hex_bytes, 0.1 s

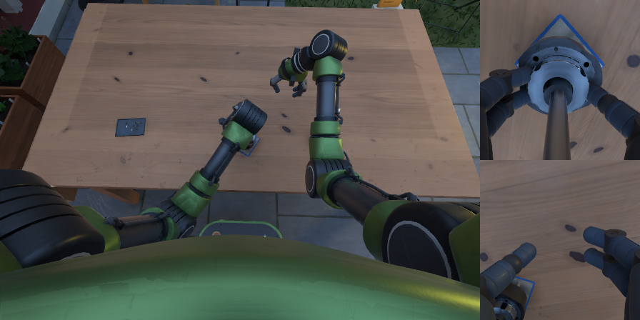R 168 683 532, 2 99 13, 99 0 -13, 45, tips 0 -32 145, 12 30 147, -12 31 147. L 18 751 395, 2 100 0, -14 0 99, 48, tips 0 32 145, 12 -33 146, -12 -34 146. Base. Camera 825, 0 93 36, 100 0 0

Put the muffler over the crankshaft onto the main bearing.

800800800800800800A3C8008008008008008008008008007FE80580780180481DBA6800811804800800800800800800800800800
